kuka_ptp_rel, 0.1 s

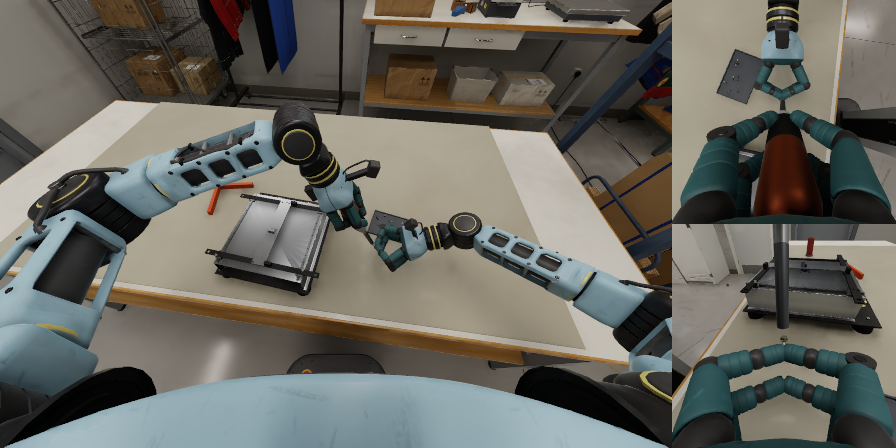R joints 33 59 -62 100 131 -48 -1, 409 -100 81, 0 91 -42, 100 0 -1, 0, tips 19 -4 108, 19 4 109, -19 5 109, -19 -5 109. L joints 76 28 -74 108 89 -78 77, 409 -41 223, -3 -43 -90, -100 1 2, 11, tips 19 14 130, 19 -13 130, -19 -4 129, -19 5 129. Torso joints 682. Base. Head 0 55. Camera 126 -1 611, 57 0 -82, 0 -100 0

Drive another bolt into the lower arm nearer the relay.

R: PTP_REL {A1 0.14, A2 0.03, A3 0.00, A4 0.26, A5 -0.15, A6 0.10, A7 0.37}
R: SET_index({index_x 0.0, index_y 0.0, index_z 1.0})
L: GRIP(0.2)
